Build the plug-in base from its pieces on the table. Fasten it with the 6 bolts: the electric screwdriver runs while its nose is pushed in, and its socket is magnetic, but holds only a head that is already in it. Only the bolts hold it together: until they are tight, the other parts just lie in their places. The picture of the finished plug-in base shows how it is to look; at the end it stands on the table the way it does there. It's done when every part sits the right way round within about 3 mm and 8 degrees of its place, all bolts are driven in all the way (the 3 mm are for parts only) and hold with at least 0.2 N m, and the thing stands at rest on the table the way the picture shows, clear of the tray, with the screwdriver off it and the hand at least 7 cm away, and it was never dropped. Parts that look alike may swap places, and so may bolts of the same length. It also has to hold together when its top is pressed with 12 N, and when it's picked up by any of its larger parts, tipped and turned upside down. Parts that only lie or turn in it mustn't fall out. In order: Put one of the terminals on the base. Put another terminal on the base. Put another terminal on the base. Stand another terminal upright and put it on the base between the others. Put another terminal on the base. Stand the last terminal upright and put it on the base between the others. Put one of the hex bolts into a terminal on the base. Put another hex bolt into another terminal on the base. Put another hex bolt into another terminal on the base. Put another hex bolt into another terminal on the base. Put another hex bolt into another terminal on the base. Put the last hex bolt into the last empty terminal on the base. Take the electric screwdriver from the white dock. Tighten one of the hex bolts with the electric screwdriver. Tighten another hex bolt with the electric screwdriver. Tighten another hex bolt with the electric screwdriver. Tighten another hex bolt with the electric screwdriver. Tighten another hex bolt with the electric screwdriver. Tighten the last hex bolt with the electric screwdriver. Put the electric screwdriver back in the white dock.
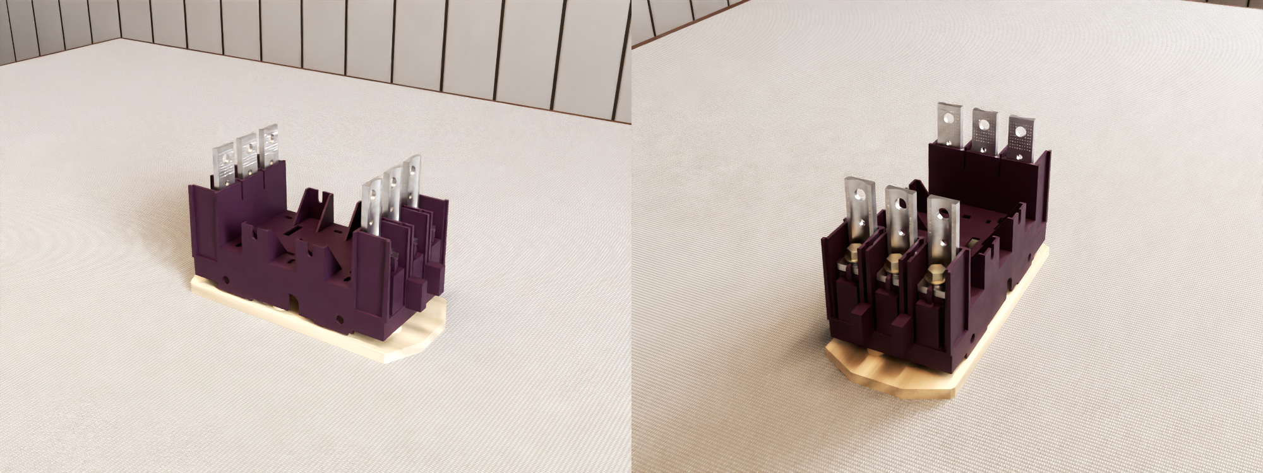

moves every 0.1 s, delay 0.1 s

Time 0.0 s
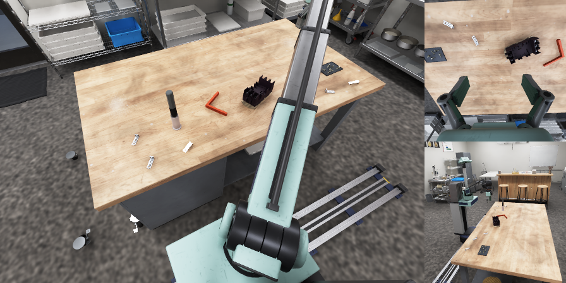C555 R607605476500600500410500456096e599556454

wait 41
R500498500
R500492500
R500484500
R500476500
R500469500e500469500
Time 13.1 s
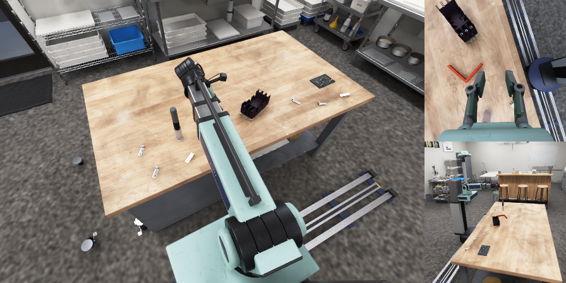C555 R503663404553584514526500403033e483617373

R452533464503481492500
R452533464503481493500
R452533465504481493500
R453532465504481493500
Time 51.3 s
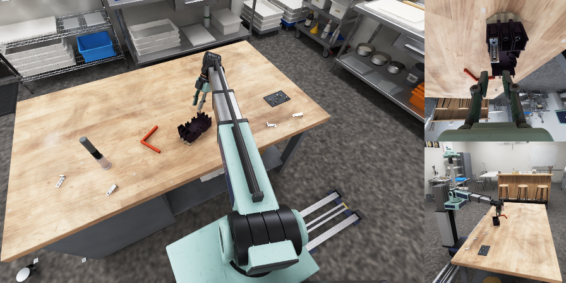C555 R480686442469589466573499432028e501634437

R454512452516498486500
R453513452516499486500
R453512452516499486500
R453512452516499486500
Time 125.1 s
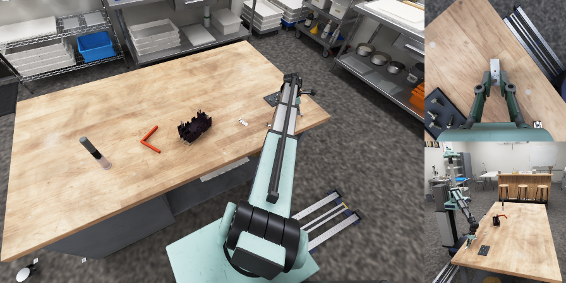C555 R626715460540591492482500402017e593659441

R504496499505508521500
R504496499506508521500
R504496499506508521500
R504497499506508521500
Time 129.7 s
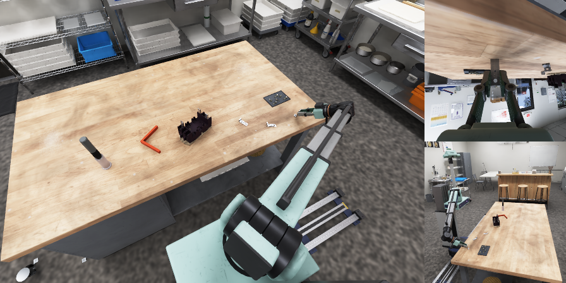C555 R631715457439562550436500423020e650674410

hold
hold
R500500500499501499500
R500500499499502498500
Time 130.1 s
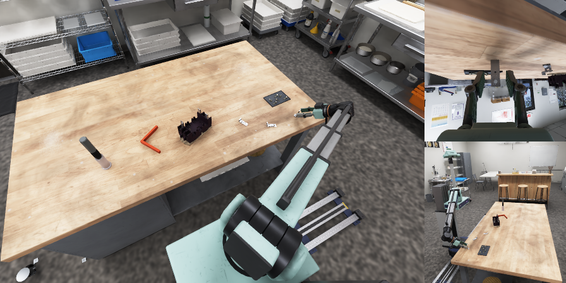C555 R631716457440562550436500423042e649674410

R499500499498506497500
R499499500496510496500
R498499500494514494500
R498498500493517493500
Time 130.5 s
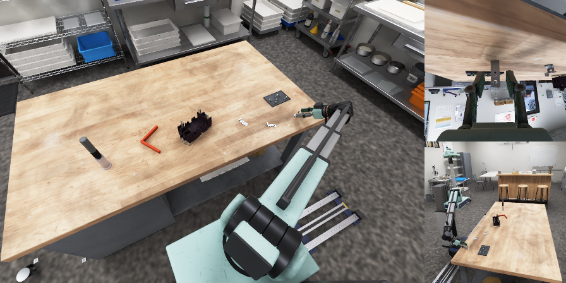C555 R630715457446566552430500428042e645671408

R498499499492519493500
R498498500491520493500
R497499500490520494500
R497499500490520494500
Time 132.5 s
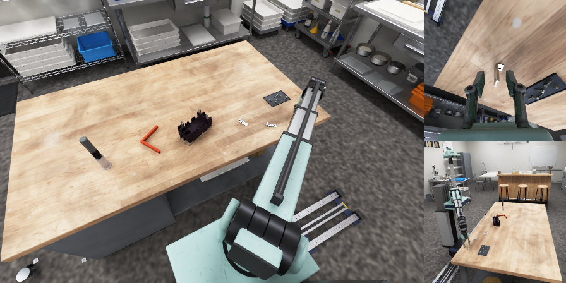C555 R628714458507598517406500535042e613654426

R500500501490518505500
R500499501492517505500
R500500501494513504500
R501500501495510504500
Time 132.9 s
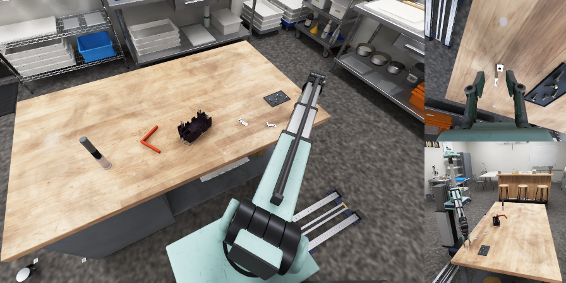C555 R628714459503600504417500555042e615653434

hold
hold
R500500500500501500500
hold
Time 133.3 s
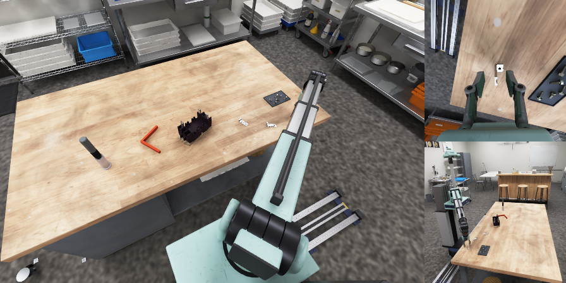C555 R628714459500600500422500562042e617653437

hold
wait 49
R499499500
R499499499500501500500
R498498499
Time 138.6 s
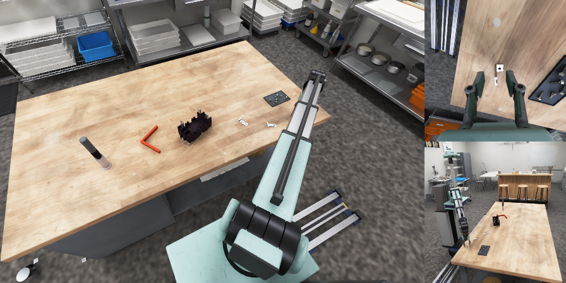C555 R628714459500600500422500563042e617653437

R499498499500502500500
R499499500
hold
hold
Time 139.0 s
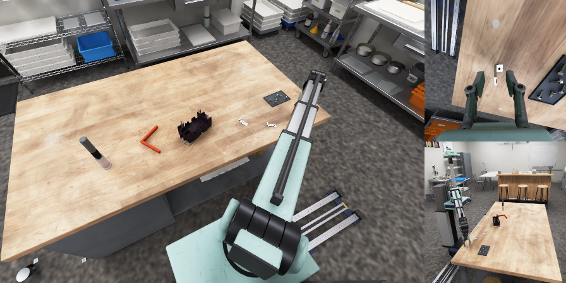C555 R628713459500600500423500564042e616652437

R500500500500500500460
R500500500500500500460
R500500500500500500460
R500500500500500500476
hold
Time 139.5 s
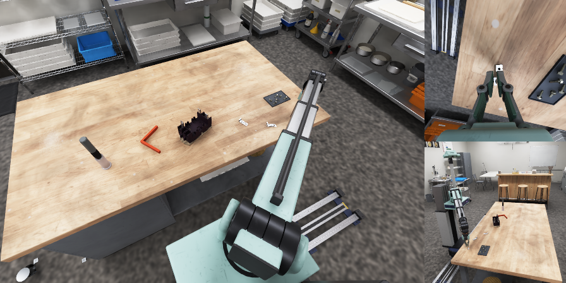C555 R628713459500600500423500564004e616652437

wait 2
R500498500
R499496500
R494491499500502500500
R487487498500504500500
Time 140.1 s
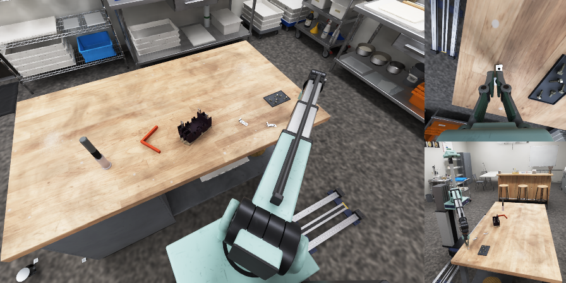C555 R628713459500600500423500564004e616652437

R475482497500508500500
R464479496500512500500
R453476495500516500500
R446475493500518501500
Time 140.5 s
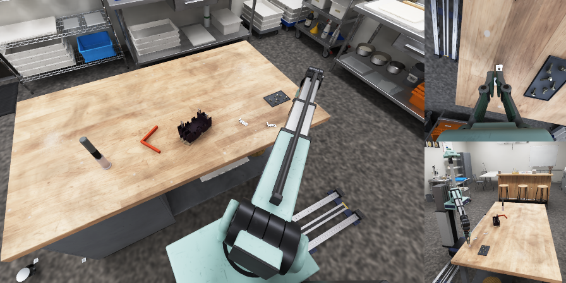C555 R621707458501600500429500570004e609647435

R441474493500519501500
R439474492500520501500
R438474492499520500500
R438474491500521500500
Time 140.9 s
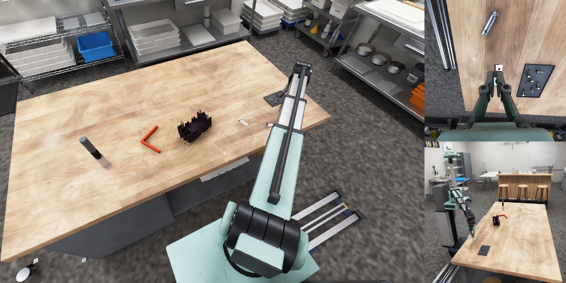C555 R601698455500600500447500585004e592639432

R439473492500520500500
R439473492500520501500
R439474493500520501500
R438474493500521501500
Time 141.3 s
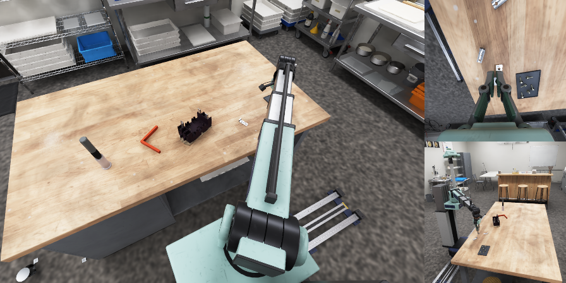C555 R580689452501600500469500595004e573631428

R438474492500521500500
R438473492500520500500
R439473492500520500500
R439473492500520501500
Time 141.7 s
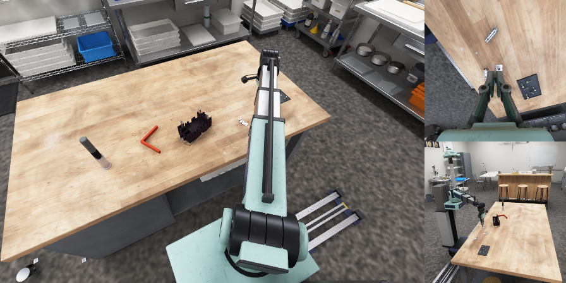C555 R556679449501600500496500600004e549621424

R440474492500520501500
R440474492500520501500
R439474492500521500500
R438474492500521500500
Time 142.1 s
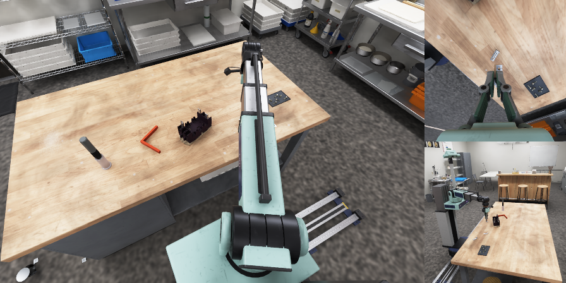C555 R538671447501600500517500599004e536615422

R438474492500521500500
R439473493500520501500
R439473493500520501500
R439474494500520501500
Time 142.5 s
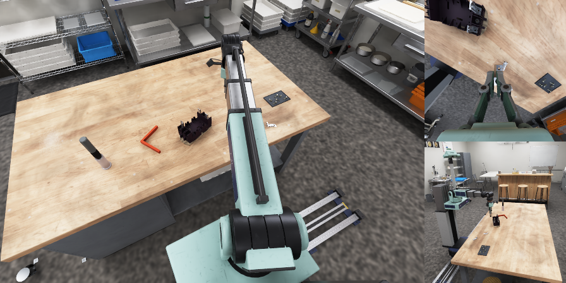C555 R514660444501600500544499590004e513605418

R443479494499519501500
R449486494500517501500
R460498495500514500500
R471511496500510500500
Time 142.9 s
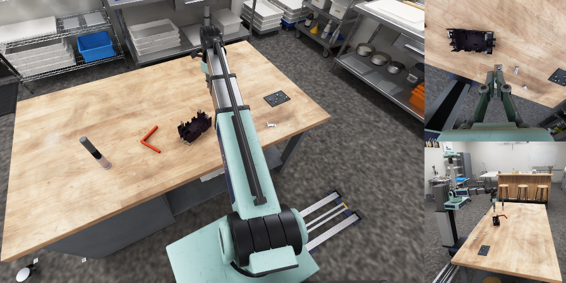C555 R495654441500600500562500578004e498601417

R482526498500506500500
R492538499
R497545500
R499548500
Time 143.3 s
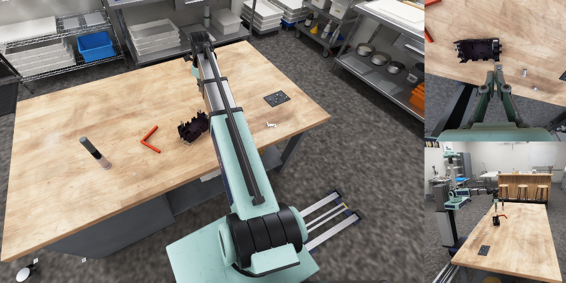C555 R489661441501600500568499573004e494607416

R500547500
R500546500
R500541500
R500535500
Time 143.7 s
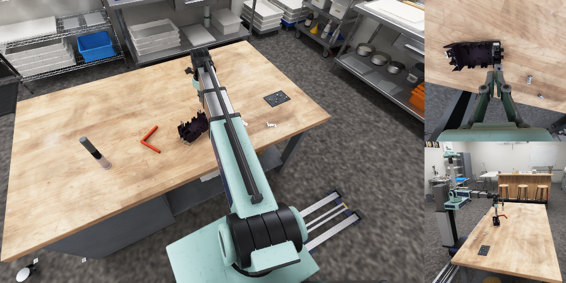C555 R488679441501600500568500573004e494624416

R500525500
R500516500
R500509500
hold
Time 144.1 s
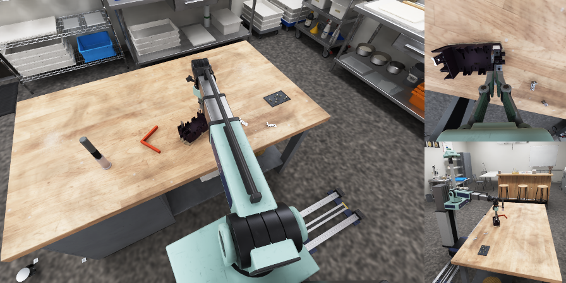C555 R488687441501600500568499574004e494630416

hold
hold
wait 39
R500501500499500501500
R500502500
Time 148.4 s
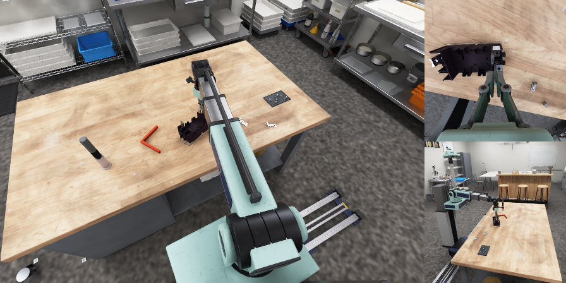C555 R488688441500600500568500574004e494631416

R500504500498500501500
R500505500498500501500
R500506500498501501500
R500506501498501502500
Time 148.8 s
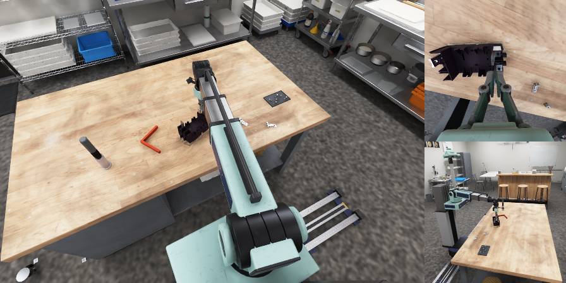C555 R488690441499600498568502573004e494631417

R501506501498500502500
R501506501498500502500
R500506500498500502500
R500506499
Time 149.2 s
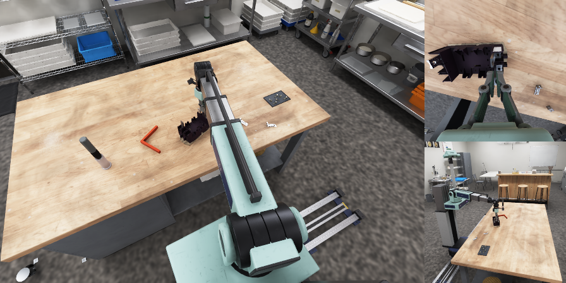C555 R488692441497600496568505573004e496633419

R499506498499500501500
R499506498
R498505498
R498504499
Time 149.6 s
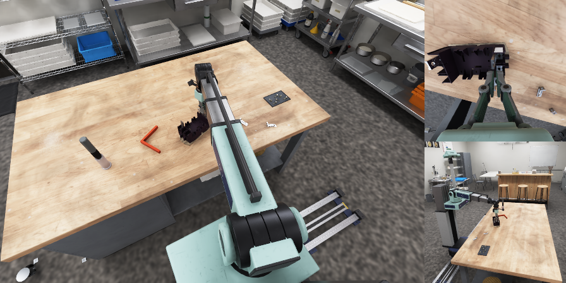C555 R488694440496600495568507573004e496636419

hold
R498501500
hold
R499501499
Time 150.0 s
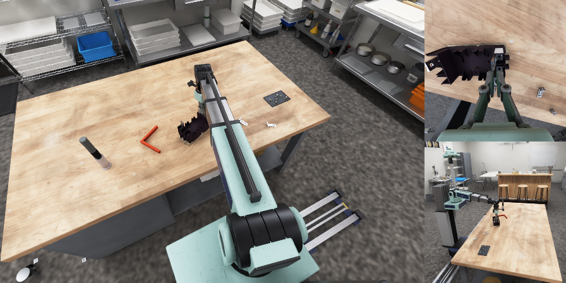C555 R488695440496600495568506573004e495636419

R500501498
R501501497
hold
R500501498
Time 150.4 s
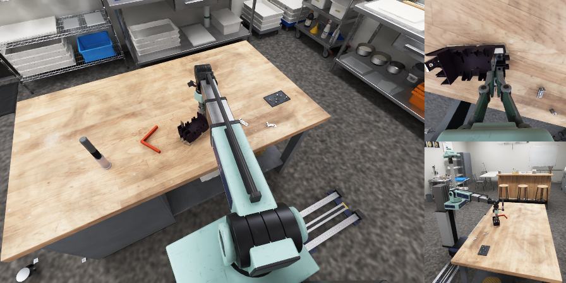C555 R488695440496600495568506573004e496636418

R499501499
R498501500
hold
hold
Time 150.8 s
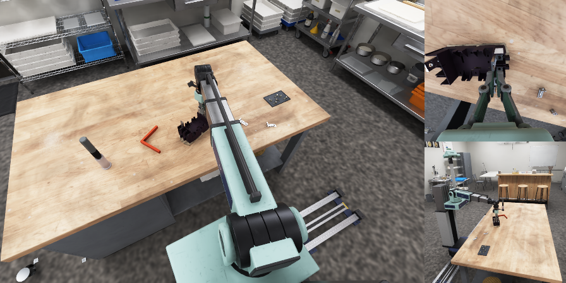C555 R488695440496600495568506573004e496637419

R500501499
R501501498
R500501498
R499501499
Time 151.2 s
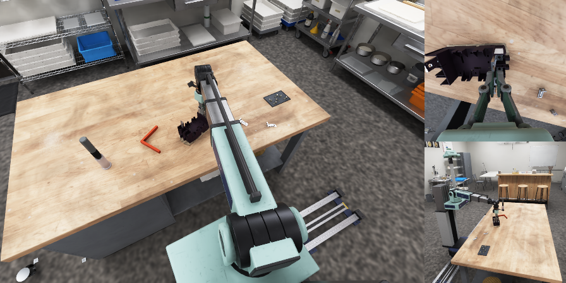C555 R488696440496600495568506573004e496637419

R499503500
R499504500
R499505499500500500500
R499505499
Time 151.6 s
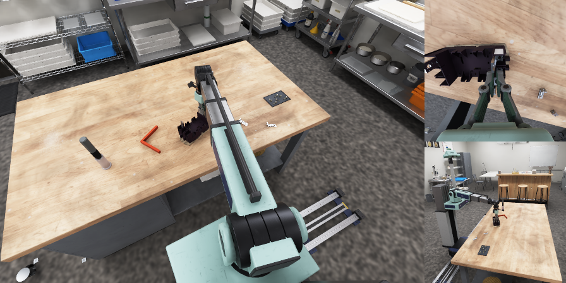C555 R488697440496600495568506573004e496637419

R500506499
R500507499
R500500500
hold
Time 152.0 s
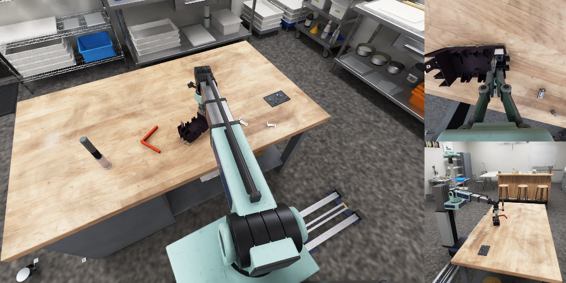C555 R488697441496600496568505573004e495638419

hold
hold
hold
hold
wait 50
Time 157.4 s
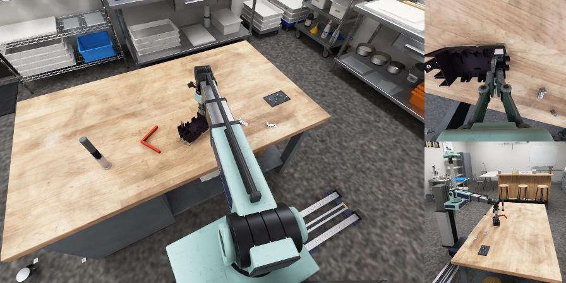C555 R488697440496600495568506573004e496638419

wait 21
R500500500500500500514
R500500499500500500510
hold
hold
hold
hold
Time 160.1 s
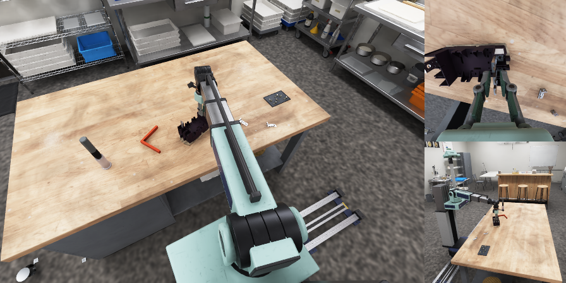C555 R488697440496600495568506573020e496638418

hold
R500499501
R500496500
R500491500
